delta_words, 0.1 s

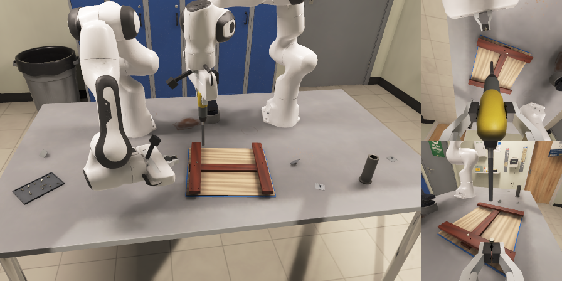R -112 671 896, 88 7 47, 47 -1 -88, 2. L -18 461 951, 4 100 1, -33 0 94, 34. Camera 1576, 1 55 84, 100 -2 0

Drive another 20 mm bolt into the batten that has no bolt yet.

R right 42 down 3 away 24 tipaway 0 close 2 L up 1 tipaway 0 close 34
